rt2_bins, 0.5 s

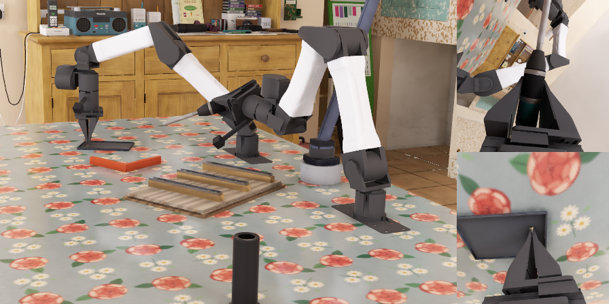R 452 -539 15, 0 -1 -100, 95 -32 1, 1. L 195 -196 162, 18 -98 10, 45 17 88, 34. Camera 938 1542 473, -40 -89 -22, -92 40 2

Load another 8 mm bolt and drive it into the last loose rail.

0 129 127 128 128 127 128 253 128 128 128 128 128 128 173
